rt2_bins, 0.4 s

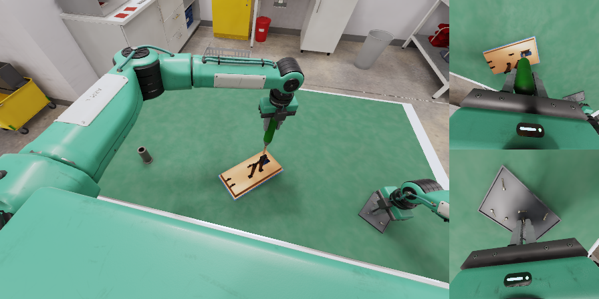R 485 -523 17, 1 0 -100, -96 -27 -1, 7. L 606 -44 268, 3 0 -100, 34 -94 1, 33. Base. Camera 127 14 770, 56 14 -82, 23 -97 0

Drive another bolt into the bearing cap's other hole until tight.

0 128 128 127 128 128 128 235 128 128 128 128 128 128 201 128 128 128
